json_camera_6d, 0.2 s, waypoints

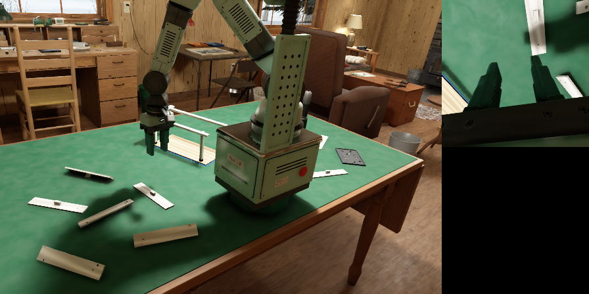R -205 6 1109, -8 90 43, -70 26 -66, 42. Camera 1392, 8 -90 -42
{"arm": {"position": [-0.205, 0.006, 1.109], "rotation": [0.708, 0.354, -0.612, -0.702, 0.259, -0.663], "gripper": 0.042}}

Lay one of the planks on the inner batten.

{"arm": {"position": [-0.211, 0.054, 1.086], "rotation": [0.720, 0.344, -0.602, -0.689, 0.255, -0.678], "gripper": 0.042}}
